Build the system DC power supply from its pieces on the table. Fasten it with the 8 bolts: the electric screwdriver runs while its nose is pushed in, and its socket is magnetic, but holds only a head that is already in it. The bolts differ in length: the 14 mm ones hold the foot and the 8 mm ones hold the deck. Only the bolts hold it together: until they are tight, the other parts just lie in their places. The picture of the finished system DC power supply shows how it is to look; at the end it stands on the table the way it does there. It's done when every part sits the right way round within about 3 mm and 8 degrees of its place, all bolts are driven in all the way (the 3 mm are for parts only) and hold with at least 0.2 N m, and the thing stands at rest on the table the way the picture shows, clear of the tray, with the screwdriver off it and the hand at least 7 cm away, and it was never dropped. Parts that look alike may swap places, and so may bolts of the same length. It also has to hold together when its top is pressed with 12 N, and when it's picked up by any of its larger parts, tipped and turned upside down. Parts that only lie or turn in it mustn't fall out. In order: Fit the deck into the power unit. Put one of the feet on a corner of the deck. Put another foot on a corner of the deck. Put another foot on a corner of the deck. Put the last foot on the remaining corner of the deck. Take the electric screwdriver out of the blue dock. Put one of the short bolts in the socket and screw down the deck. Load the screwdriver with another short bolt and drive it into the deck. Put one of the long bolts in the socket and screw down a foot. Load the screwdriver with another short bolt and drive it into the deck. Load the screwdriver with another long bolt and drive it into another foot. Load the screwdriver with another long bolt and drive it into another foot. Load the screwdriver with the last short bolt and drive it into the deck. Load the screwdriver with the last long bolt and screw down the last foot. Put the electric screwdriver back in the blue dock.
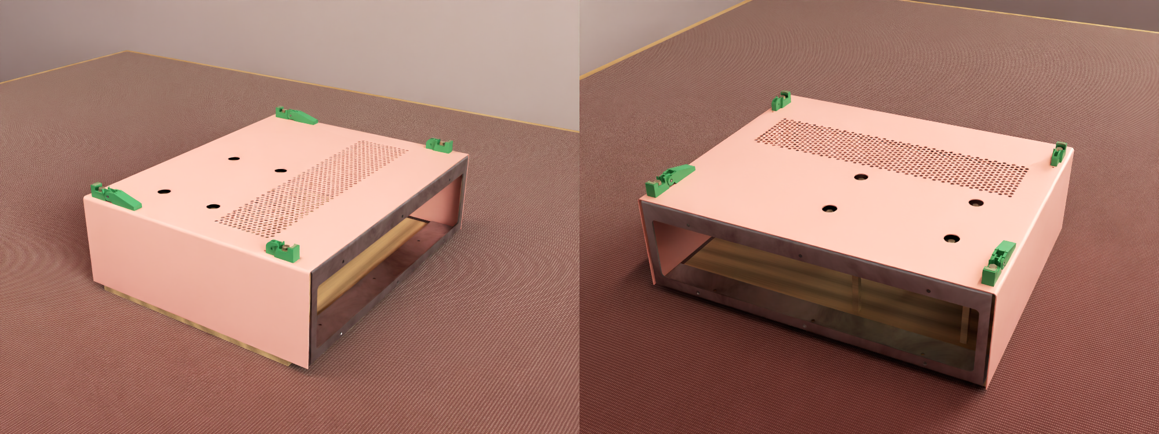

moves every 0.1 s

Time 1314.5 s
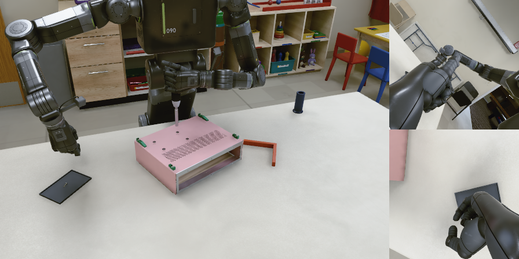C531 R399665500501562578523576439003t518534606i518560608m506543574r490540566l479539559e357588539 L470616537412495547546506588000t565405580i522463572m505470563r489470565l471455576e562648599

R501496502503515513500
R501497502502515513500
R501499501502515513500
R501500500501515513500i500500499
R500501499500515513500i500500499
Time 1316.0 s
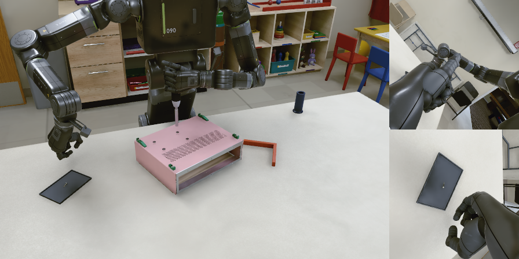C531 R398671495517577561428552454003t517534606i518561608m506543574r490540566l479539559e361596536 L470617537412495547546506588000t565405580i522463572m505470563r489470565l471455576e562648599

R496508493492514511500
R497509493491514511500
R497508493490514511500
R497508493489514510500
R497507493489514509500
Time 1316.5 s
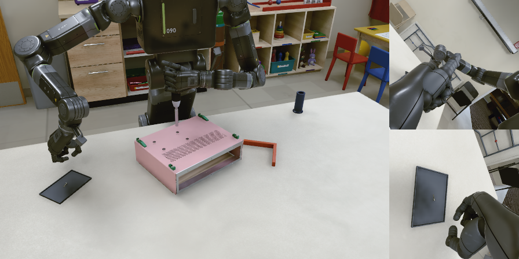C531 R396677491515589543411531468003t517534606i518561608m506543574r490540566l479539559e363601536 L470617537412495547546506588000t565405580i522463572m505470563r489470565l471455576e562648599

R497507492489514509500
R496506491488513509500e505507498
R496506491487513509500
R496506491486512509500
R497507491486512508500
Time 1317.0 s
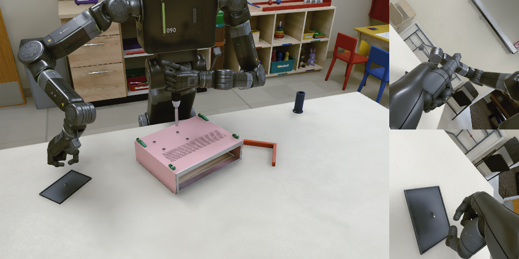C531 R393681485508598519402511486003t517534606i518561608m506543574r490540566l479539559e365606536 L470617537412495547546506588000t565405580i522463572m505470563r489470565l471455576e562647599

R497506491486512507500
R497505491486512507500
R497504492487511506500
R498504494490509505500
R498502496493506503500
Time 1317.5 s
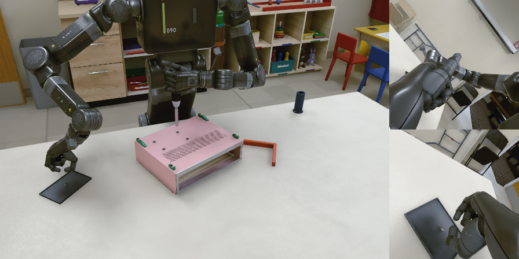C531 R391684479499600496400499504003t517534606i518561608m506543574r490540566l479539559e368611537 L470617537412495547546506588000t565405580i522463572m505470563r489470565l471455576e562647599

R500501498
hold
hold
hold
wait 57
R501500500500501501500
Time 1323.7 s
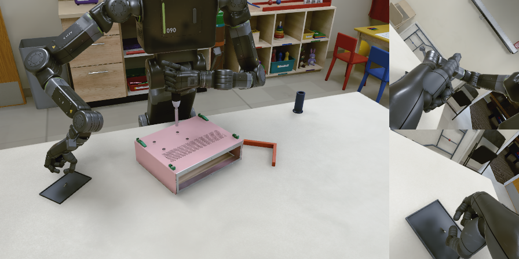C531 R391685479498600493400498506003t517534606i518561608m506543574r490540566l479539559e369612537 L470617537412495547546506588000t565405580i522463572m505470563r489470565l471455576e562647599

R501510501499504501500
R501521502499507501500
R501528503500509500500
R500527502500509500500
R500521501
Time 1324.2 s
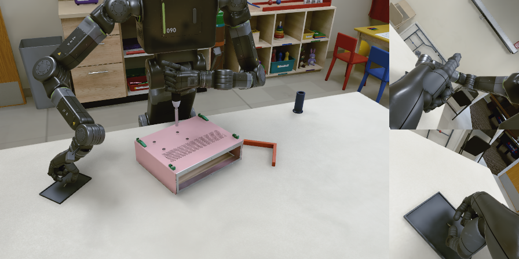C531 R390696479496600493402497519003t517534606i518561608m506543574r490540566l479539559e374619537 L470617537412495547546506588000t565405580i522463572m505470563r489470565l471455576e562647599

R501514500
R501507500
hold
hold
Rt500499500
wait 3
R501500500
Rt500499501
hold
Rt500503501i500496500
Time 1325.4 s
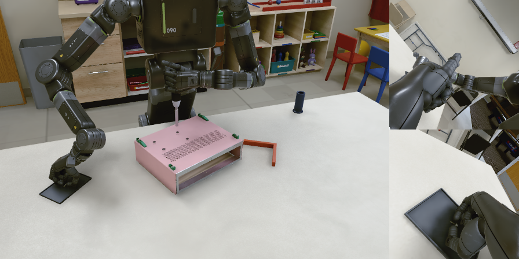C531 R390699479496600493402497519003t518534606i518561608m506543574r490540566l479539559e376621537 L470616537412495547546506588000t565405580i522463572m505470563r489470565l471455576e562647599

Rt500504500i500495500
R500497500500501501500
R500498500i501495500
R501502500t500502500i501495500
Ri501495500
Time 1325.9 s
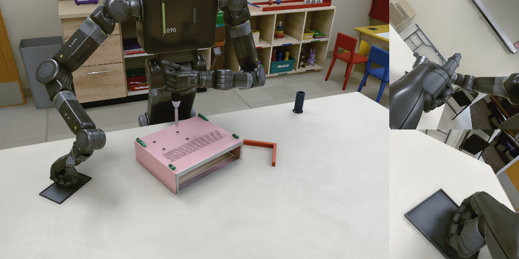C531 R390699479495600493402497520000t518538606i519554608m506543574r490540566l479539559e376621537 L470617537412495547546506588000t565405580i522463572m505470563r489470565l471455576e562647599

R501499501t500502501
R501502500t500498500i499500500
R501502500t500501499i500498499m500500498r500500498l500500499
Rm500500497r500500497l500500497
Rt500502499m500500497
